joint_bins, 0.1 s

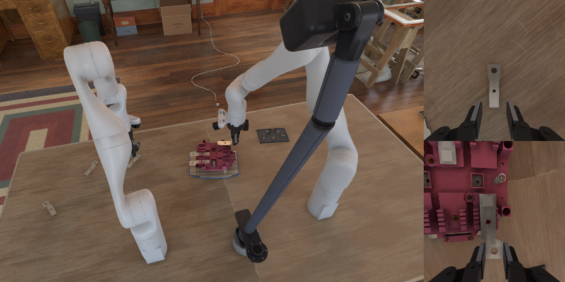R joints 50 29 14 111 2 34 37, 424 -85 108, 17 -5 -98, 95 -24 17, 23. L joints -9 36 -3 104 5 41 42, 497 384 77, -3 2 -100, -64 -77 0, 34. Camera -408 223 989, 68 -17 -71, -25 -97 -1

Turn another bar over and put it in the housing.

128 129 128 129 128 127 128 54 128 128 128 128 128 128 128 101
